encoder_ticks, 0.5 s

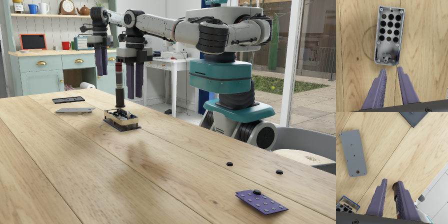R joints 101 52 -92 95 -83 96 -84, 484 -286 920, -1 0 -100, -80 -60 1, 22. L joints 85 27 -77 96 -94 98 -1, 469 92 887, 2 -3 -100, -93 -36 -1, 26. Torso joints 285. Base. Camera 849 1120 1112, -43 -86 -26, -90 45 0
3194,2641,997,3127,1104,3139,1098,22,3018,2358,1167,3140,981,3168,2034,26,285,0,0,2048

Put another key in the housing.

3195,2641,997,3128,1104,3139,1099,22,2986,2614,1214,3293,1025,3163,1899,26,285,0,0,2048
